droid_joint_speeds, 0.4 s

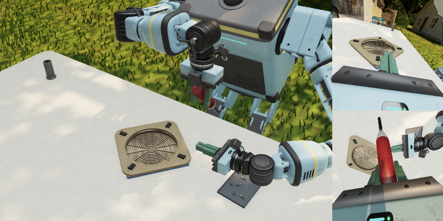R joints 130 0 -80 84 100 -100 86, 446 76 264, 0 0 -100, 0 100 0, 36. L joints 61 48 -54 102 141 -47 88, 447 85 86, -1 -100 -9, -100 1 0, 2. Torso joints 376. Base. Camera 1142 472 837, -64 -48 -61, -59 81 -2

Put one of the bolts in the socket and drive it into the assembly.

[0.00, 0.00, 0.00, 0.00, 0.00, 0.00, 0.00, 1.00, 0.09, 0.07, 0.02, 0.15, -0.02, 0.06, 0.18, 1.00, 0.000, 0.000, 0.000, 0.000]
